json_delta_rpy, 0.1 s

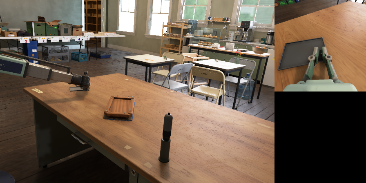R 814 12 21, 51 72 -47, 82 -57 0, 11. Base. Camera -148 -1502 578, 68 66 -31, 71 -70 6

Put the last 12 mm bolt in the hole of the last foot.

{"arm": {"position": {"x": -0.6, "y": 0.3, "z": -0.1}, "rotation": {"roll": 0.0, "pitch": 0.0, "yaw": -1.7}}}
